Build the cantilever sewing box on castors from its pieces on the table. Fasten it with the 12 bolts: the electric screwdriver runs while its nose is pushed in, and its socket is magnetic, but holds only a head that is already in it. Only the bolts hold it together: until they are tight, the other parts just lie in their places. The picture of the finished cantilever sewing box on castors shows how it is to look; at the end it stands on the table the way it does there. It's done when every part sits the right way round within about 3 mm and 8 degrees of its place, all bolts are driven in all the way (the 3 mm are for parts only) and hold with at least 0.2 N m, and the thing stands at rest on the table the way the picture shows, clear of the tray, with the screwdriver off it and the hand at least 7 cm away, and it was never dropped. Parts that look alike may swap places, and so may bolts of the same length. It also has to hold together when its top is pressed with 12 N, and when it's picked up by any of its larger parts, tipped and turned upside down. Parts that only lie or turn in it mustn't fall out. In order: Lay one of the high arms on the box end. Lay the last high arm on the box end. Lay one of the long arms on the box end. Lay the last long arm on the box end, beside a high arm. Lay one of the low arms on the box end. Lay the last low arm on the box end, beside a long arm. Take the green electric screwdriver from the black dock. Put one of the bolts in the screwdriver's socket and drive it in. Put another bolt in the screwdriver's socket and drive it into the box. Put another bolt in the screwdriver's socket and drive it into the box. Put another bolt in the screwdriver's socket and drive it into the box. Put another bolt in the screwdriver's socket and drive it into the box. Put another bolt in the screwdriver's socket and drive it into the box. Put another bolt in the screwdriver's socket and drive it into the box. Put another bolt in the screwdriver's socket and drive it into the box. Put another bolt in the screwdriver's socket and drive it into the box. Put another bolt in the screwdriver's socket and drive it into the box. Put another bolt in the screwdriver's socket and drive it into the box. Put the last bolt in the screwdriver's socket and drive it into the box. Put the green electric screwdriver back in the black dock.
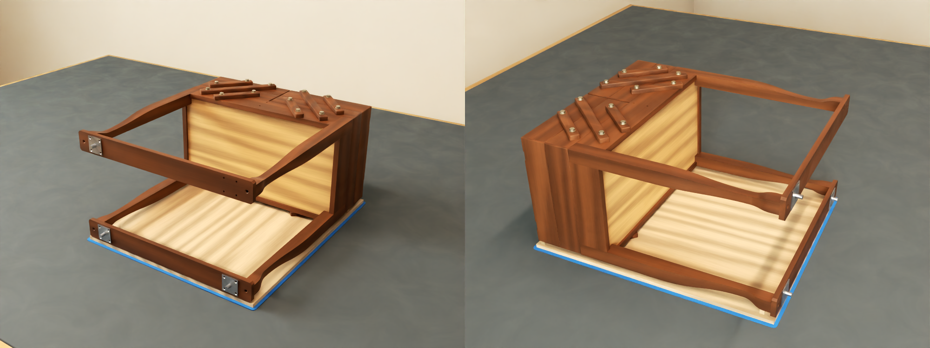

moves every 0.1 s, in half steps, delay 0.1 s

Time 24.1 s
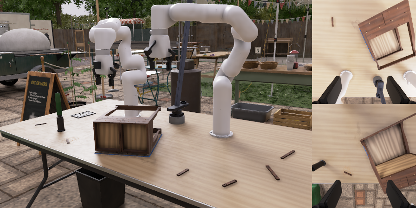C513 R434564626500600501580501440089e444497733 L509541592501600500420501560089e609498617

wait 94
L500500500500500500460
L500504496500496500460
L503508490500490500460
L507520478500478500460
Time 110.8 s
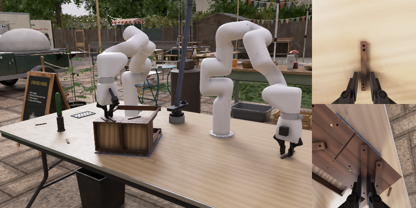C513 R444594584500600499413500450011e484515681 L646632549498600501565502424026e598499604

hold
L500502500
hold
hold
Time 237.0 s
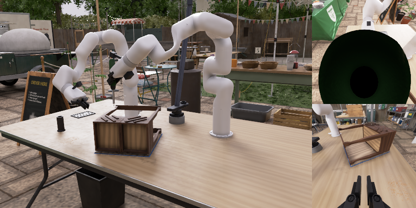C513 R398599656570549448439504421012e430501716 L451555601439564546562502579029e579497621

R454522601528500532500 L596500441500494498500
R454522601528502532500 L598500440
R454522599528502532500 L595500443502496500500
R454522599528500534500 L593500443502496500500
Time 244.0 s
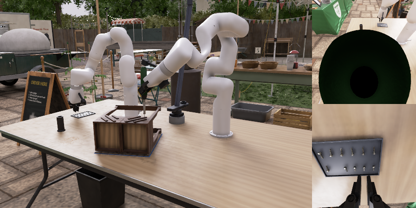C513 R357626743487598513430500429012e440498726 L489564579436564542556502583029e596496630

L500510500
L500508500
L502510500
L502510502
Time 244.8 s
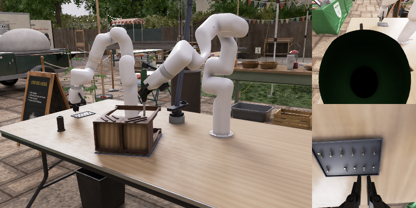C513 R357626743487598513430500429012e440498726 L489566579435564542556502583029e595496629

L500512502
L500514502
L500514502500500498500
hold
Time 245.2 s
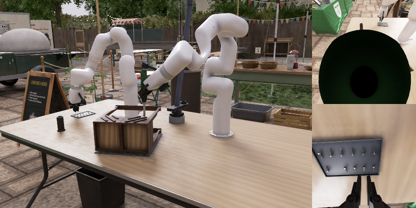C513 R357626743487598513430500429012e440498726 L489567579435564542556502583029e595496629

L502512502
hold
hold
hold
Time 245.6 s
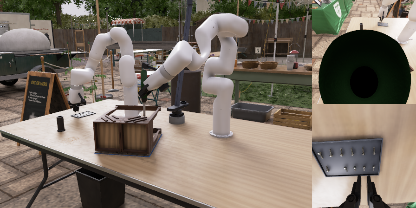C513 R357626743487598513430500429012e440498726 L489567579435564542556502583029e595496629

hold
hold
L502512502
L502514502
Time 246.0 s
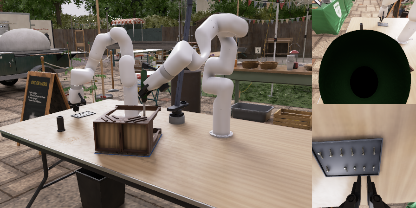C513 R357626743487598513430500429012e440498726 L489567579435564542556502583029e595496629

hold
hold
hold
hold
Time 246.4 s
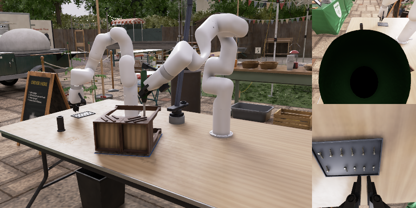C513 R357626743487598513430500429012e440498726 L489567579435563542556502583029e595496629

L502514502
hold
hold
R500504500
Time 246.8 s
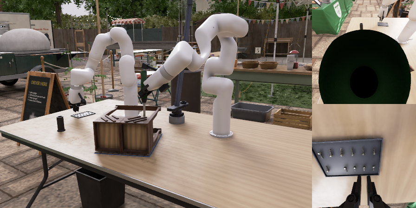C513 R357626743487598513430500429012e440498726 L489567579435563542556502583029e595496629

R498512500
R498522500
R498524502500500502500
R500522502
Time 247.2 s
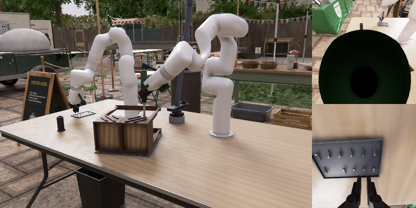C513 R357628743487598513430500429012e438498726 L489567579435563542556502583029e595496629

R500514500 L502514502
R500508498
hold
hold
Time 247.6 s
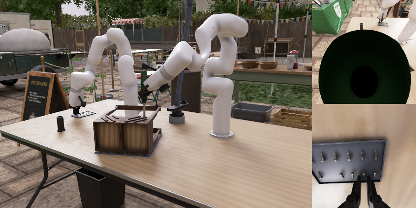C513 R357631743487598513430500428012e435499726 L489567579435563542556502583029e595496629

R500500502500500500496
hold
R500500500
L502514502
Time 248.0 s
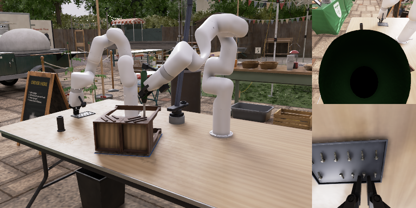C513 R357631743487598513430500428010e435499726 L489568579435563542556502583029e595496629

hold
R502500498
R506500494
R508500492498500498500
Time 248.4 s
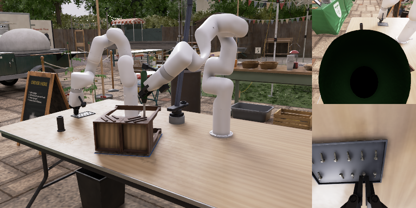C513 R357631743487598513430500428005e435499726 L489568579435563542556502583029e595496629

R508502492494500494500
R506502496489500487500
R502504496483500481500
R500504498483500483500 L502514502
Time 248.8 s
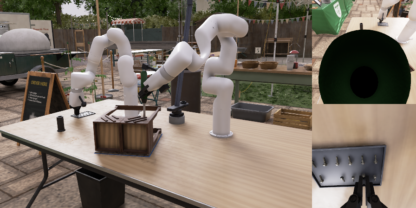C513 R358632741489599510430500428006e435499726 L489568579435563542556502583029e595496629

R502504494
R502504496
R502504496500500500494
R504504496
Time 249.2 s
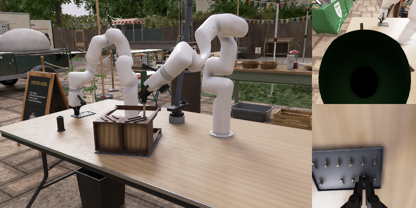C513 R358632741498600502430500428006e433500727 L489568579435563542555502583029e595496629

hold
R504504496
hold
hold
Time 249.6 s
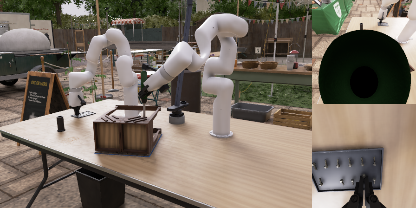C513 R359633740498600501430500429002e433500727 L489568579435563542556502583029e595496629

hold
hold
hold
hold
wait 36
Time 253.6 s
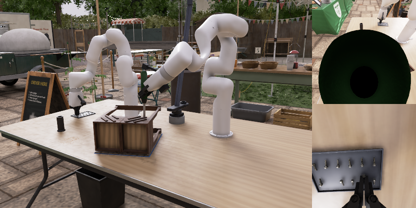C513 R359633740498600501430500428002e433500727 L489568579435563542556502583029e595496629

hold
hold
hold
hold
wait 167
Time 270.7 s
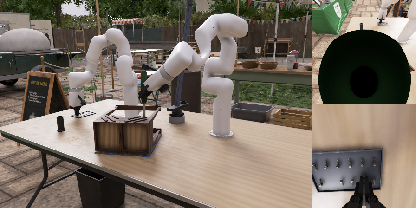C513 R359633740498600501430500428002e433500727 L489568579435563542556502583029e595496629

hold
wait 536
R502498500 L502508502
R502486498 L502498502
R504468492500500498500 L500484504
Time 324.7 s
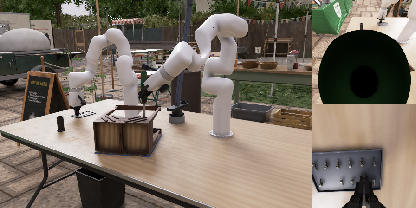C513 R359633740498600501430500428002e434500727 L489568579435563542556502583029e595496629

R507450480496500494500 L498470504
R520448459491498487500 L487458509
R532460432483498479500 L467460518
R543470408480496471500 L446474535502504500500
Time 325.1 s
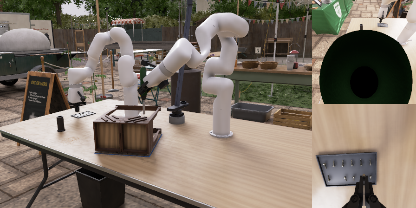C513 R361625737501600500430500428002e441497726 L488564580436564542556502583029e596496630

R548474399476496467500 L425480546
R546472397476496469500 L417484549500504500500
R550474393474496466500 L409486555498506500500
R550474395474496466500 L411486553498504502500
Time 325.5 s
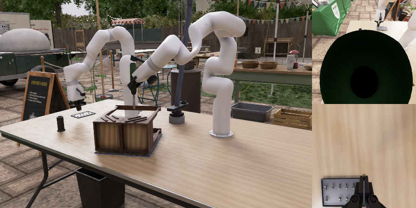C513 R371618716523596484433503426002e444497724 L473558588437564544558500581029e591495627

R550474393472498466500 L409484557500504502500
R550472393474498468500 L409482555500504502500
R550472393474498466500 L409484555500506502500
R550472395472496466500 L409484555500504502500
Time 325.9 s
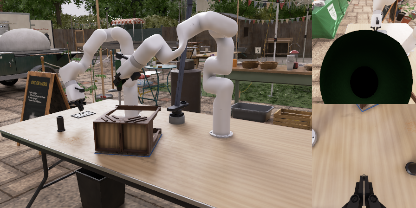C513 R381613694543584468435505424002e441497722 L455556600439564546561501579029e582496622

R548472395472498468500 L411484555500504502500
R548472395472498468500e464512496 L411484555500504502500
R548472395472498468500 L415486551500504500500
R548474397472500468500 L425492546500504500500
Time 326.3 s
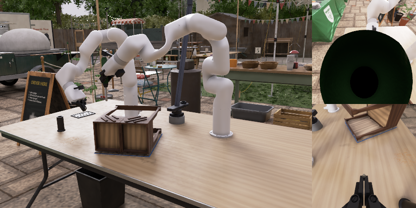C513 R390608675559568457437505422002e435499720 L438553610441564549564501577029e570499617

R548472393472500468500 L442498535
R548472395474498468500 L463510520
R550472395474498468500 L484516507500500502500
R548472395472500470500 L494518502
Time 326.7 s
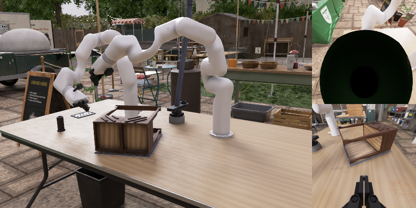C513 R401602651573542446440503420002e427503718 L424553619442564550566500575029e560503614

R548474401474502472500 L500510500
R547474411479502477500
R554478425487500483500
R547482445492502492500
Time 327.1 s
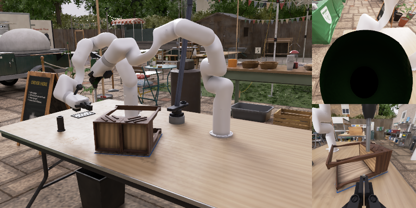C513 R411596630580517442441501419002e419507713 L423556619442564550566501575029e559503614

R538490464496502496500
R523494479
L500498500
hold
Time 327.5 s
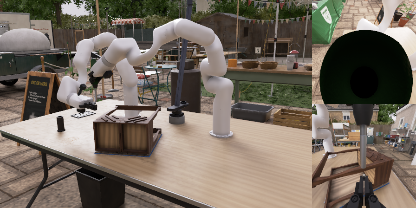C513 R419594622580512441441500420002e420507711 L423556619442564550566501575029e559503614

R498502502
hold
hold
R500500500
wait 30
L500506498
L500514498
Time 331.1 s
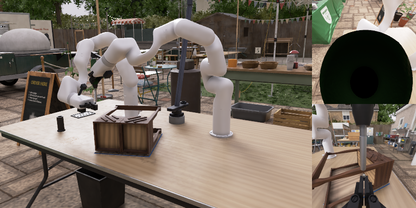C513 R420593621580512441440500420002e420507711 L423556619442564550566501575029e559503614

L500518498
L500514500
L500510500
L500510500
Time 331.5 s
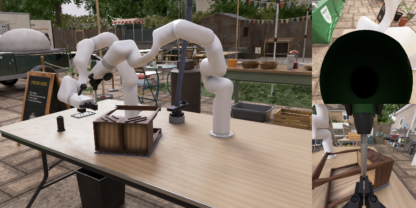C513 R420593621580512441440500420002e420507711 L423559619442564550566501575029e558504614

hold
hold
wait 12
L500506500
L500510500
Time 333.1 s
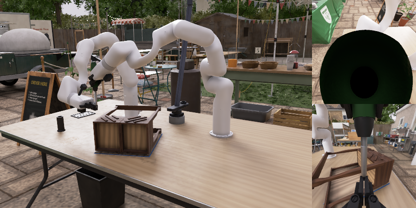C513 R420594621580512441440500420002e420507711 L423560619442564550566501575029e558504614

L500512500
L500514502
hold
hold
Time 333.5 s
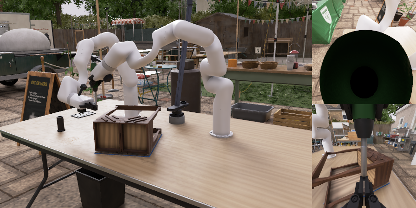C513 R419594621580512441440501420002e420507711 L423560619442564550566501575029e558504614

L500502500
L498494500
R500496500 L498494500
hold
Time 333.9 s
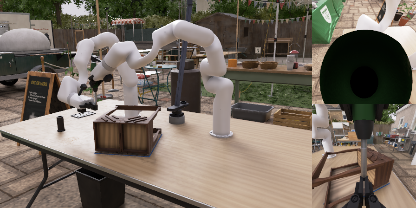C513 R420593621580512441440500420002e420507711 L423560619442564550566501575029e558504614

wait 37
R500500500500500500514
R500500500500500500507
hold
hold
hold
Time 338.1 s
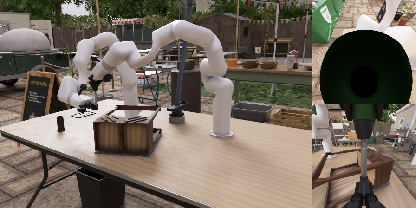C513 R420593621580512441440501420002e420507711 L422560619442564550566501575029e558504614

hold
hold
hold
R498500502 L500494500
R490502507 L500486498
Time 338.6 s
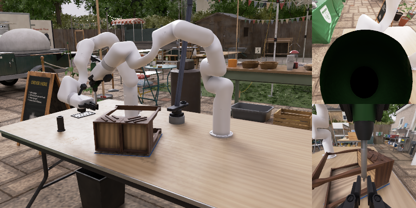C513 R420593621580512441440500420013e420507711 L422560619442564550566501575029e558504614

R477502519500500500503 L502476496
R460504538502500502500 L509470486
R449504555506500508500 L522474473500498500500
R445512577513500517496 L539486450
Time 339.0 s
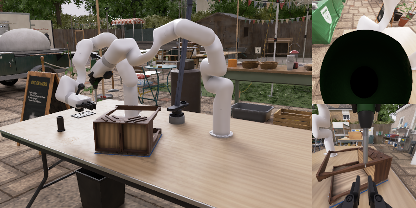C513 R414594627580513441440500420016e419507712 L423556618442564550566501575029e559503614

R448516595519500525500 L554496435500496500500
R458522602524498529500 L563502424500494500500
R460522604526498532500 L567500424500496500500
R462522602526498532500 L567498420500496500500
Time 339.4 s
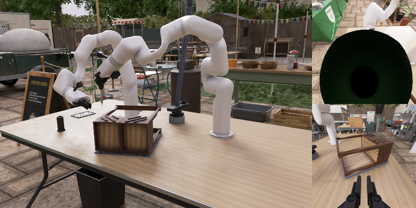C513 R403597646575535444440501420012e426503717 L435555604440564548563502578029e567500614

R462522606526500532500 L569500416500494498500
R462520606526500534500 L569500416500494498500
R460522604524500533500 L567500420500496500500
R460520604526498534500 L569502418500496500500
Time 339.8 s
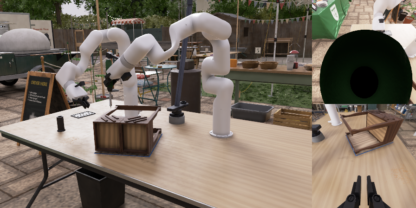C513 R395601668563561452439501421012e437499720 L449555587438564545560502580029e574498615

R460520606526498532500 L571502418500494500500
R458520606526498534500 L569500424
R460522604526500534500 L560504433500496498500
R460522606528500534500 L547514445502496498500
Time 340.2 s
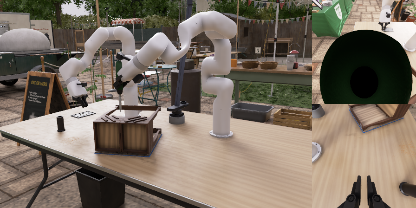C513 R387606690548581465439501420012e446496722 L463556571437564543557502582029e578497615

R462520606526500534500 L530522464
R462520606526500534500 L515528483500500500500
R460520606526500534500 L506522492
R460520604526500534500 L502512498
